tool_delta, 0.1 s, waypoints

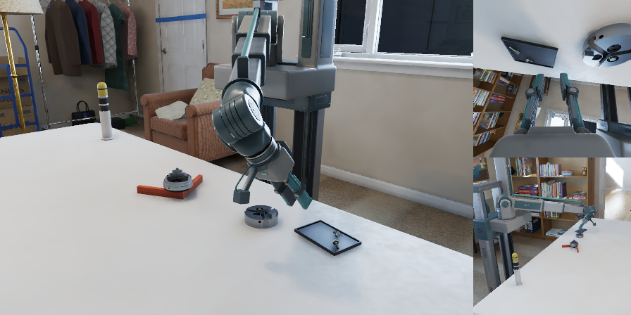R 126 331 735, 54 80 26, -64 19 74, 29. Base. Camera 405, 0 31 95, 100 0 0

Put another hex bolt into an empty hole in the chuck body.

R502469516483524474500 B500500500
